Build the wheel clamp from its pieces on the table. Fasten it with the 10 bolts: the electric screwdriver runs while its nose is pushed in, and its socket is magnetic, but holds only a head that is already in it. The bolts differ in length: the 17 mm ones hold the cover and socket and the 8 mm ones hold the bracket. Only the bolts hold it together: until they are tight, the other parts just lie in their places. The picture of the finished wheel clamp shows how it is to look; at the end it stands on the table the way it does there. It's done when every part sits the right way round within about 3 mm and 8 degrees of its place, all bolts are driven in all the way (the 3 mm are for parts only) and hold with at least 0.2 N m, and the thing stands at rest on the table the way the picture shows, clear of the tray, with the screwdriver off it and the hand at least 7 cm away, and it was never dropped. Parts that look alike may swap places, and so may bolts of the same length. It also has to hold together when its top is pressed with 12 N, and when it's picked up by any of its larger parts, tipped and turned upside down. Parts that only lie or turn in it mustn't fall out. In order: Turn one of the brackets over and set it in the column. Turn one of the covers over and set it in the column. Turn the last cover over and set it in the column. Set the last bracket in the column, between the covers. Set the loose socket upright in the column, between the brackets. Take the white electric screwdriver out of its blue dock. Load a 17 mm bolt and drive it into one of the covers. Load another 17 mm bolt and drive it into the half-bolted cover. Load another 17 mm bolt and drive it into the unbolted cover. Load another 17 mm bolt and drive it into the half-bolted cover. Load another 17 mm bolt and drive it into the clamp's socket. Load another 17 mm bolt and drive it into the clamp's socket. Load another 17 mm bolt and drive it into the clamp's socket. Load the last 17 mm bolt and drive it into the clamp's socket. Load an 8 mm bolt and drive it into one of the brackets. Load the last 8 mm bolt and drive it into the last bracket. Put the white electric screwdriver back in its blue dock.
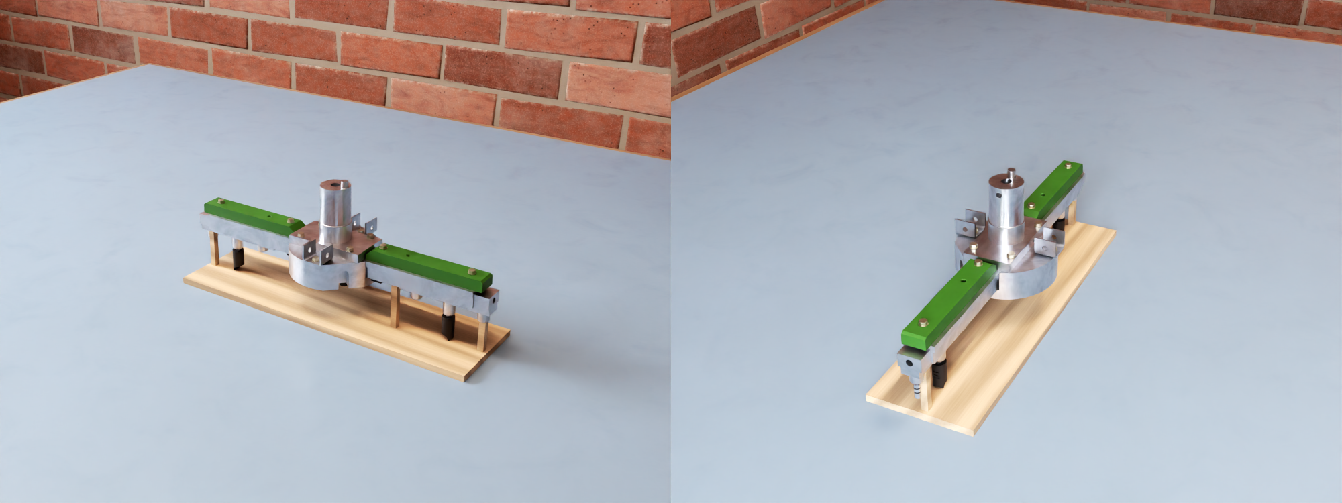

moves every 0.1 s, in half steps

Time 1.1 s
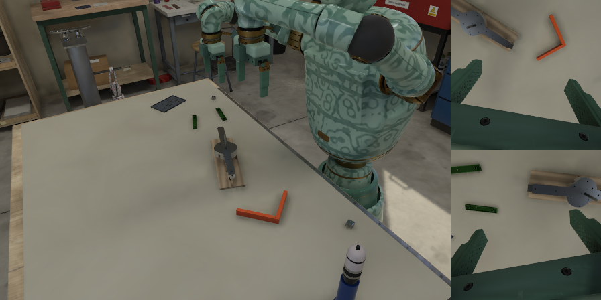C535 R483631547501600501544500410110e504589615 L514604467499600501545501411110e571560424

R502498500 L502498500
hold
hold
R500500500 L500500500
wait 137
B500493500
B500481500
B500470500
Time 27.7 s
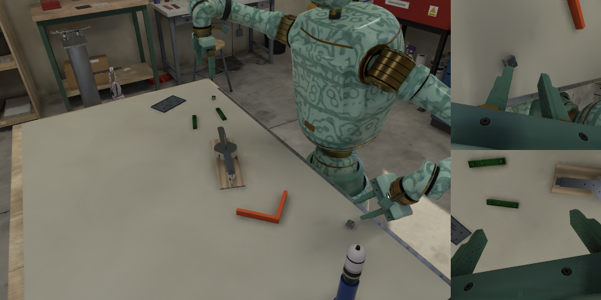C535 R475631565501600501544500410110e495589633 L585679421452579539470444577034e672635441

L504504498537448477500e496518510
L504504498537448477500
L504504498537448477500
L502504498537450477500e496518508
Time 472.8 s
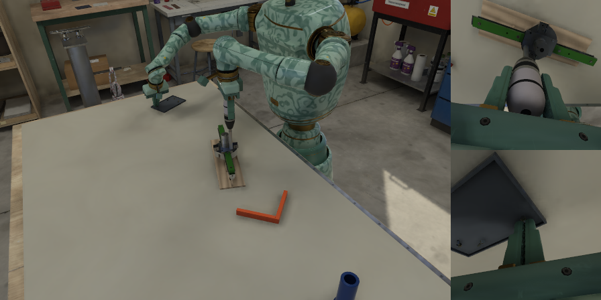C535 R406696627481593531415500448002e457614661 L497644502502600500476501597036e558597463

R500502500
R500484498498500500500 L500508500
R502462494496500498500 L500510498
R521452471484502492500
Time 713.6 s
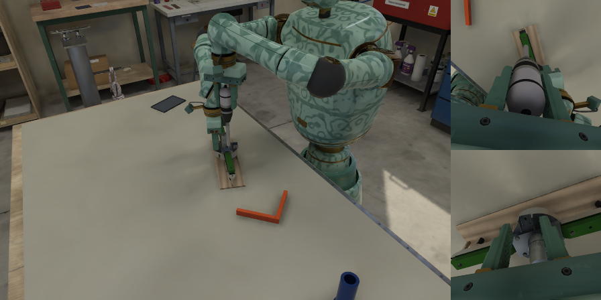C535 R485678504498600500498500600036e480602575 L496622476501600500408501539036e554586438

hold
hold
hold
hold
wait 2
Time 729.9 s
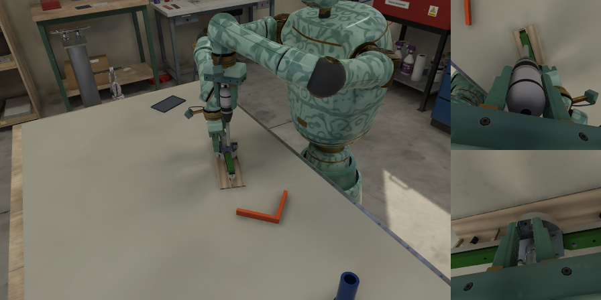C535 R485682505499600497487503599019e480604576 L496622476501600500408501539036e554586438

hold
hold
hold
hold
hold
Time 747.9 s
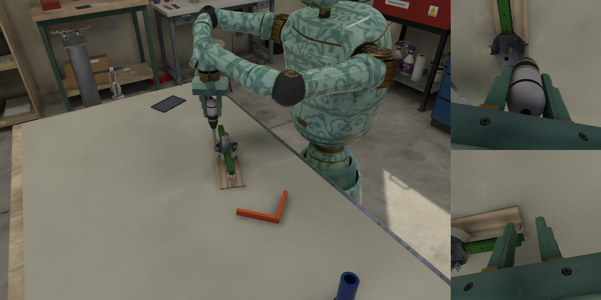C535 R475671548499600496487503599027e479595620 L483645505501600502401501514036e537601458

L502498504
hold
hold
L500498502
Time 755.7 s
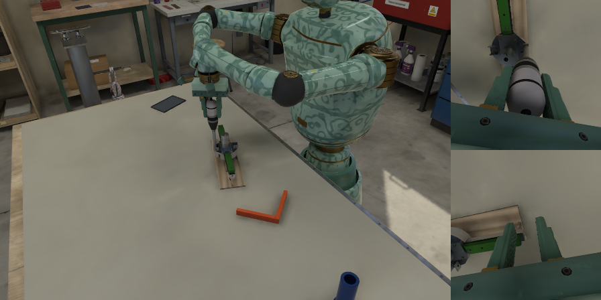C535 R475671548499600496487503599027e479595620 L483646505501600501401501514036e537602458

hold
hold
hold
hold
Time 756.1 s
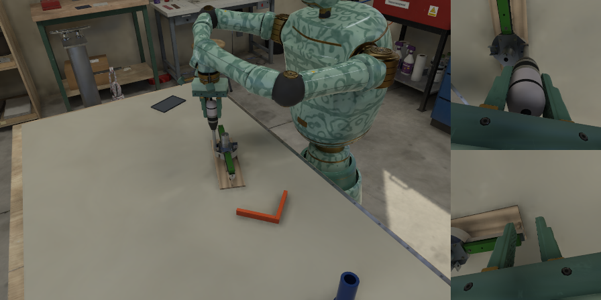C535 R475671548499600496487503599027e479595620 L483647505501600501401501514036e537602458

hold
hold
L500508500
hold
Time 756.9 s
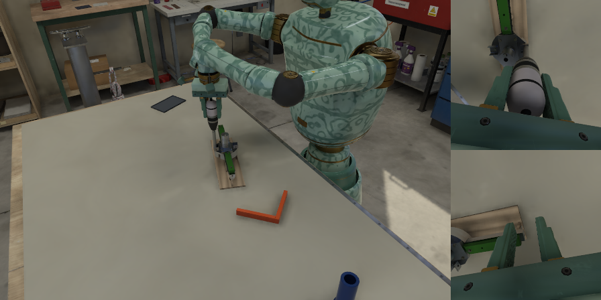C535 R475671548499600496487503599027e479595620 L483647505501600501401501514036e537602458

hold
hold
hold
hold
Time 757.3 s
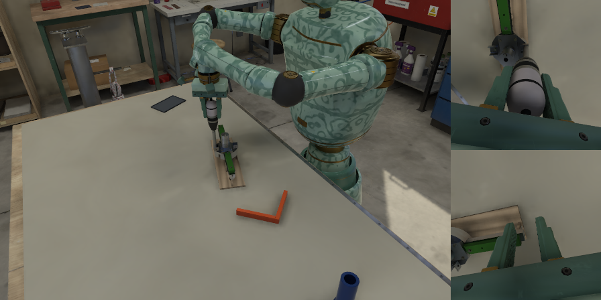C535 R475671548499600496487503599027e479595620 L483647505501600501401501514036e537602458

hold
hold
hold
hold
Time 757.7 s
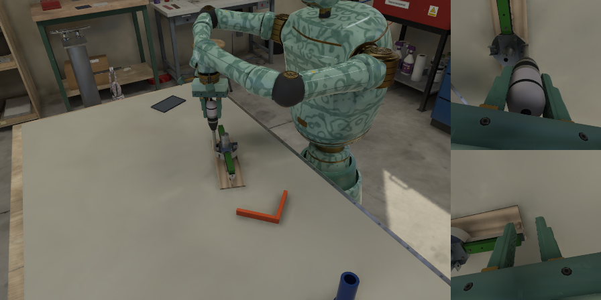C535 R475671548499600496487503599027e479595620 L483647505501600501401501514036e537602458

hold
hold
L500508500500502500500
hold
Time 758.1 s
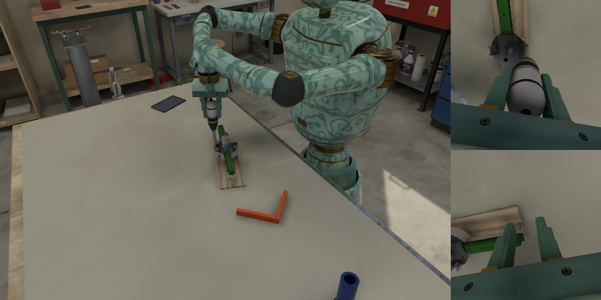C535 R475671548499600496487503599027e479595620 L483647505501600501401501514036e537602458

hold
hold
hold
hold
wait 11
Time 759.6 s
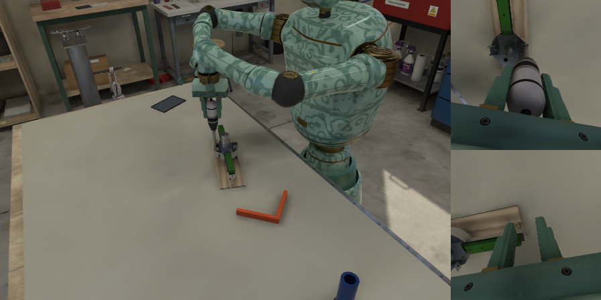C535 R475671548499600496487503599027e479595620 L483647505501600501401501514036e537602458

L502506500500498500500
L502502500500496500500
L502492498500494500500
L502478498500492500500e500496502
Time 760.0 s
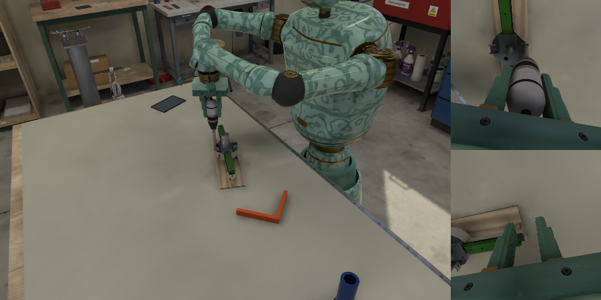C535 R475671548499600496487503599027e479595620 L483646505501600502401501511036e537602458

L502472500
L502476500
hold
hold
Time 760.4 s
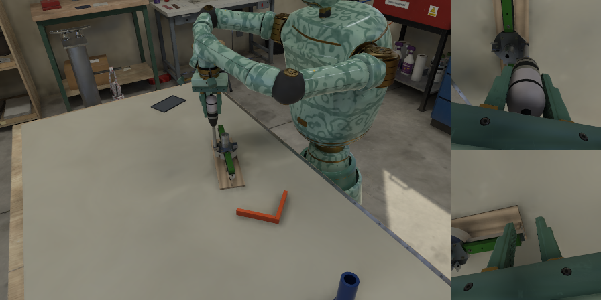C535 R475671548499600496487503599027e479594620 L483643505501600501400501509036e537600458

hold
hold
hold
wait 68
R502492502 L502488500
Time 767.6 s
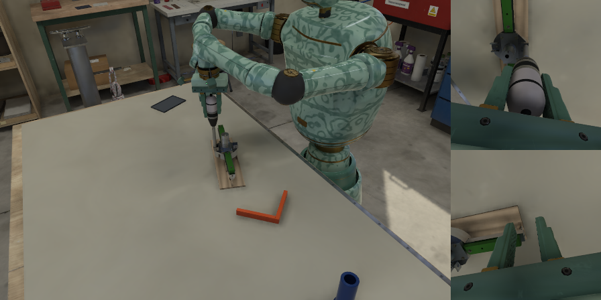C535 R475671548499600497487503599027e479594620 L483642505501600501400501509036e537601458

R500476502 L502470498
R500460502502500500500 L510458484
R502444502504500500500 L527462455
R502440502504500500500 L540472429
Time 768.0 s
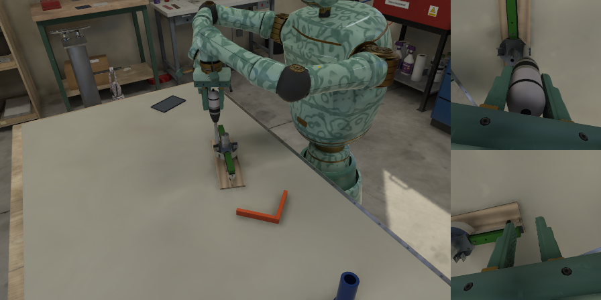C535 R475661549499600498487502599027e480590621 L486636499501600501400501509036e540596454

R502450502504500500500 L546482415
R500468502 L550488413
R500486502 L550492413
L551492411
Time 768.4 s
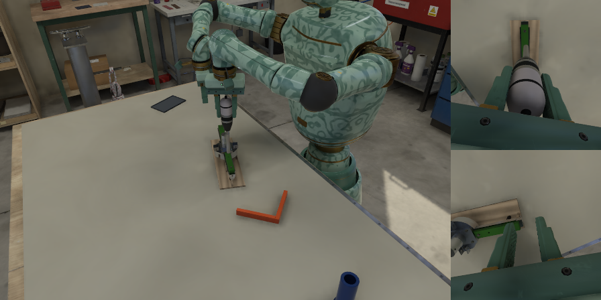C535 R475656549499600499487501599027e481587621 L497634479501600502400500509036e552595438

L551490409
L551490409
L551492411
L551492411
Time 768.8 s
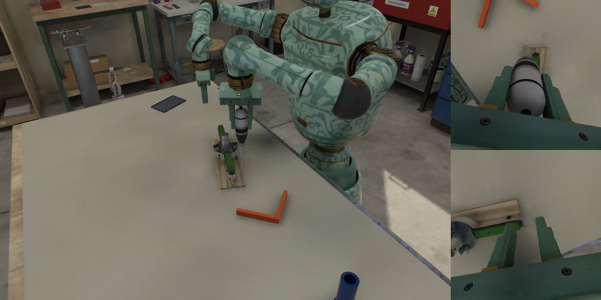C535 R475656549499600499487501599027e481587621 L507632460501600502400501509036e567594426

L551492411
L550492413
L550492415
L548490413
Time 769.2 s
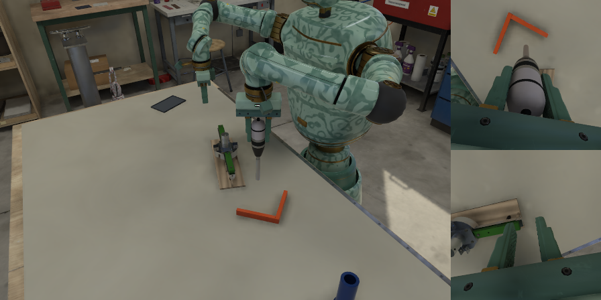C535 R475656549499600499487500599027e481587621 L518631441501600502400501509036e583593418

L548490413
L548492413
L550490413
L551490411
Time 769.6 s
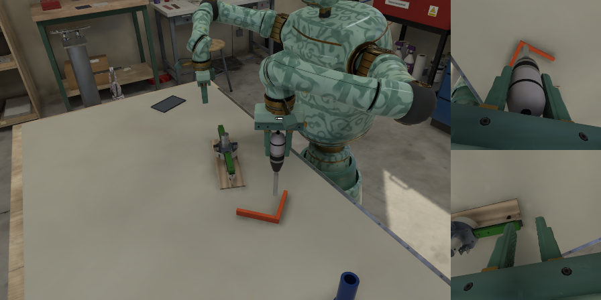C535 R475656549499600499487500599027e481587621 L528629422501600502400501509036e597593415

L549490411
L549490411
L551490411
L550490413
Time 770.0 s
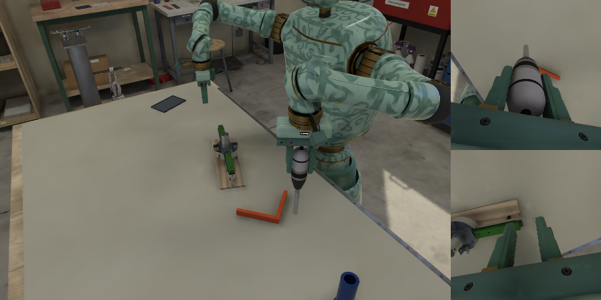C535 R475656549499600499487500599027e481587621 L539628402501600502400501509036e607592414

L550490413
L549490411
L547490411
L549492411
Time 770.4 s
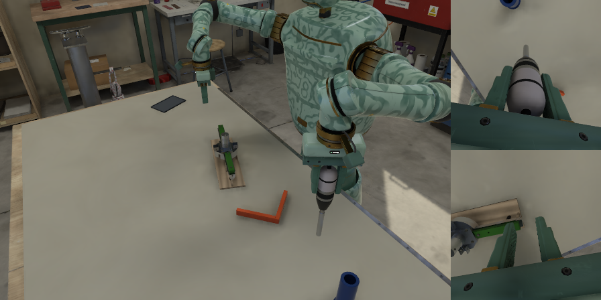C535 R475656549499600499487500599027e481587621 L549627383501600502400500509036e611592415

L551490411
L548492413
L544496421
L534506439
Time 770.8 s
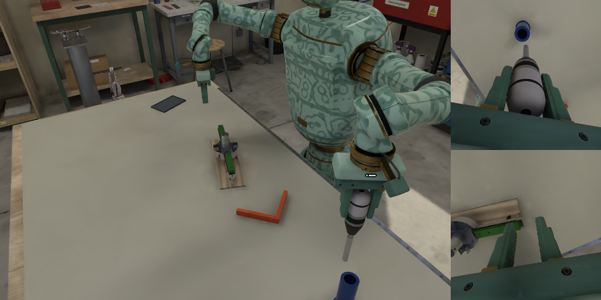C535 R475656549499600499487500599027e481587621 L558626365500600502400500509036e608590415

L519520467
L506524488
L502512498
hold
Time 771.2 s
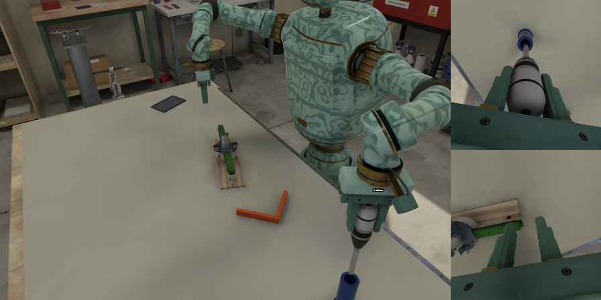C535 R475656549499600499487500599027e481587621 L560630362501600501400501509036e607591415

hold
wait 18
L502498502
L502508502
L502518500
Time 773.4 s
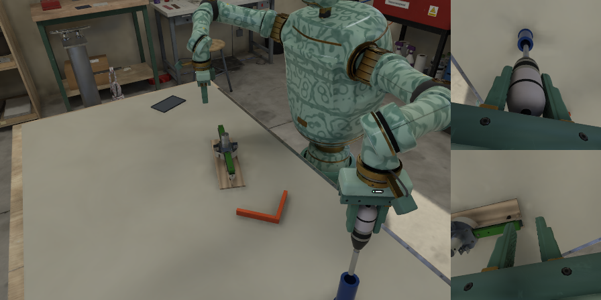C535 R475656549499600499487500599027e481587621 L560632362501600501400501509036e608592415

L502530500
L502538502
L502548500
L500552500
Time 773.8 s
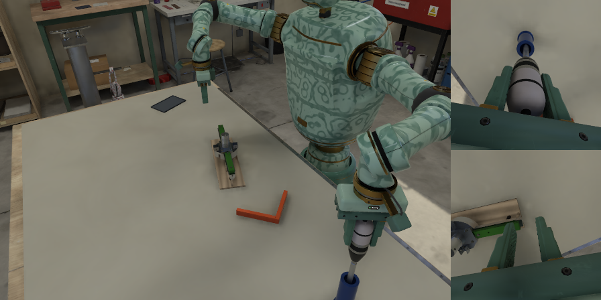C535 R475656549499600499487500599027e481587621 L560642362501600501400501509036e609596414

L502554500
L502554502
L502552502
L502548502
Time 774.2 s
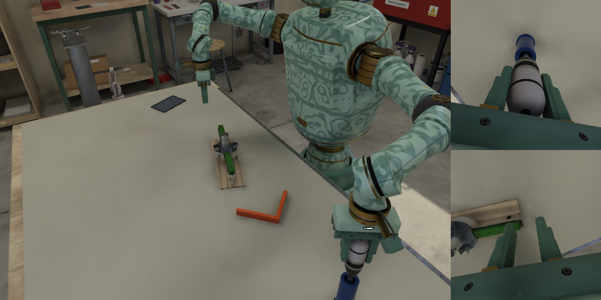C535 R475656549499600499487500599027e481587621 L560655362501600501400501509036e611601414

L502536502
L502524502
L502516502
L500512502
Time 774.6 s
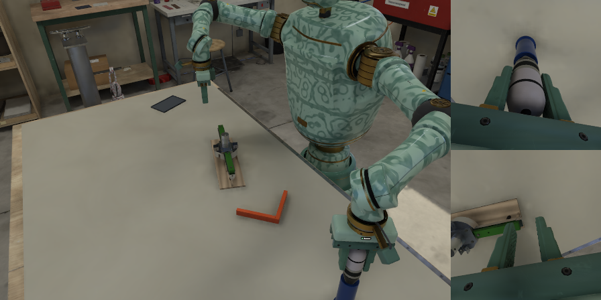C535 R475656549499600499487500599027e481587621 L560660362501600501400501509036e611603414

hold
L500500500
hold
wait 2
L500500500500500500526
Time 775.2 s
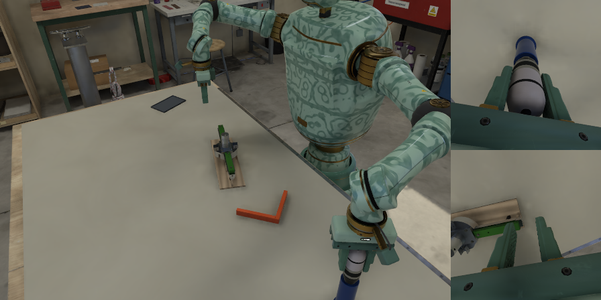C535 R475656549499600499487500599027e481587621 L560661362501600501400501509041e611604414

L500502500
hold
hold
hold
L502484500
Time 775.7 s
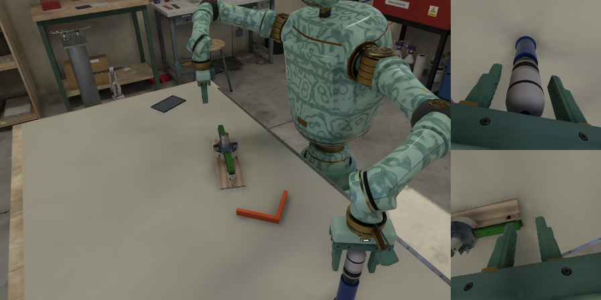C535 R475656549499600499487500599027e481587621 L560661362501600501400501509062e611604414

L500462502
L500440502
L502424500
L502418500
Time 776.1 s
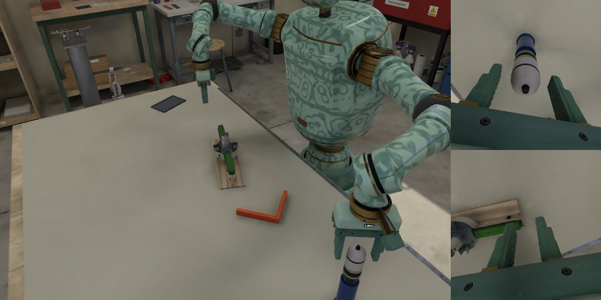C535 R475656549499600499487500599027e481587621 L560649362501600501400501509062e611600414

L500418502
L498430502
L500444500
L502466500
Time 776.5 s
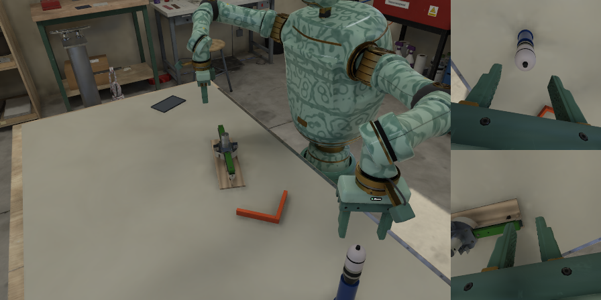C535 R475656549499600499487500599027e481587621 L560634362501600501400501509062e608594414

L500486500
hold
hold
hold
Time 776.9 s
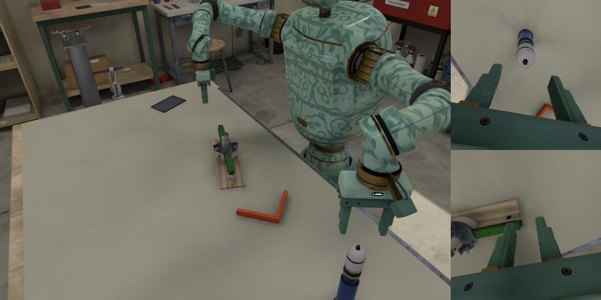C535 R475656549499600499487500599027e481587621 L560632362501600501400501509062e608593414

L502498502
hold
hold
hold
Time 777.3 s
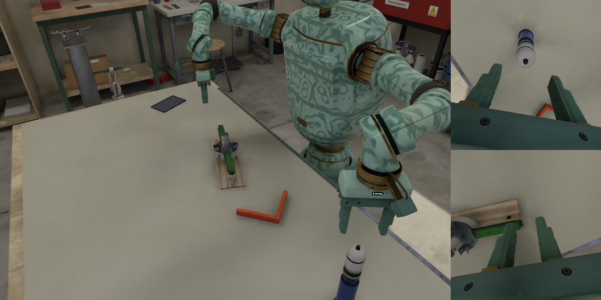C535 R475656549499600499487500599027e481587621 L560632362501600501400501509062e608593414

hold
hold
hold
hold
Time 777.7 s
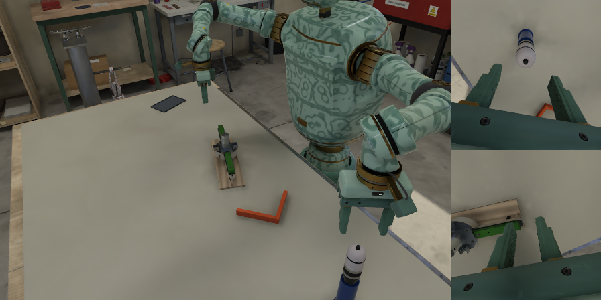C535 R475656549499600499487500599027e481587621 L560632362501600501400501509062e608593414

done
